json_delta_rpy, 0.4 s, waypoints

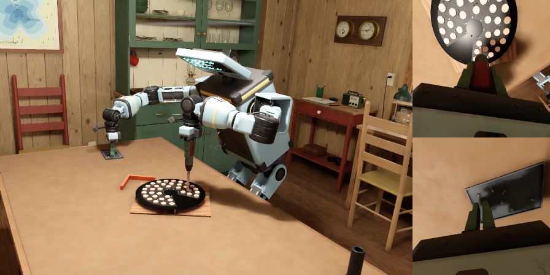R 576 -388 30, 0 0 -100, -21 -98 0, 7. L 460 220 207, 0 0 -100, -86 -50 0, 32. Base. Camera 1226 1461 719, -54 -79 -29, -84 55 6

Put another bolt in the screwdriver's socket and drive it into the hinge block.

{"right": {"position": {"x": 0.0, "y": 0.1, "z": 0.0}, "grip": 0.08}, "left": {"position": {"x": 1.6, "y": 4.0, "z": 0.1}, "rotation": {"roll": -0.3, "pitch": -0.1, "yaw": -0.1}, "grip": 0.00}, "base": {"forward": 0.0, "left": 0.4, "turn_left": 0.0}}
